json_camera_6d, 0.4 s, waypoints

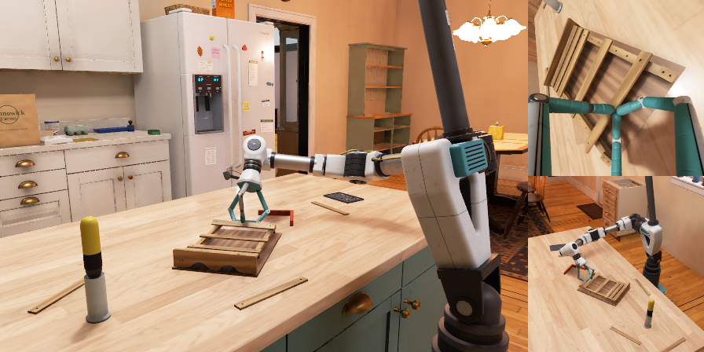R -67 170 1276, -13 90 -42, 20 44 88, 3, tips 0 -9 166, 6 5 165, -6 5 166. Base. Camera 446, -1 -98 -20
{"arm": {"position": [-0.067, 0.170, 1.276], "rotation": [-0.971, -0.031, 0.235, 0.199, 0.436, 0.878], "gripper": 0.003, "thumb": [0.000, -0.009, 0.166], "index": [0.006, 0.005, 0.165], "middle": [-0.006, 0.005, 0.166]}, "base": [0.000, 0.000, 0.000]}

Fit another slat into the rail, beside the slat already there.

{"arm": {"position": [-0.066, 0.166, 1.286], "rotation": [-0.971, -0.031, 0.237, 0.237, 0.022, 0.971], "gripper": 0.000, "thumb": [0.000, -0.005, 0.165], "index": [0.004, 0.003, 0.165], "middle": [-0.004, 0.002, 0.165]}, "base": [0.000, 0.000, 0.000]}
